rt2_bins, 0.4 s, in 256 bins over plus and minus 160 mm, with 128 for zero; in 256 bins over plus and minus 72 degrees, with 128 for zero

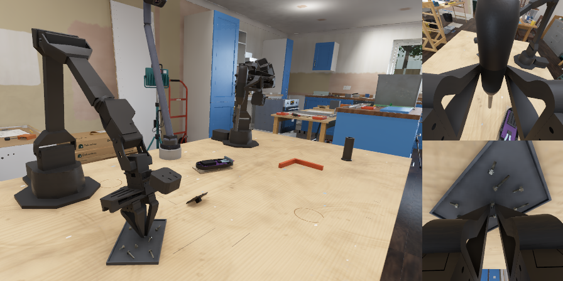R 427 -424 18, 20 3 -98, -15 99 0, 8. L 359 9 325, 5 -94 -34, -99 -8 8, 32. Camera 836 -689 337, -64 74 -23, 75 66 4

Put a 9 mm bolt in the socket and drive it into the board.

0 128 128 127 128 128 128 240 128 128 128 128 128 128 150
